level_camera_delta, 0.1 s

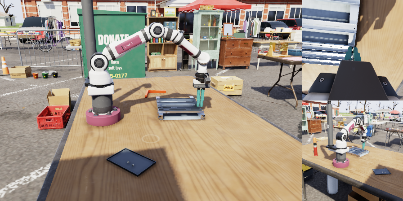R 261 411 1145, -1 100 -1, 100 1 3, 6. Camera 455, 0 32 95, 100 0 0

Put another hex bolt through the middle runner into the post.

R500503500500500500494
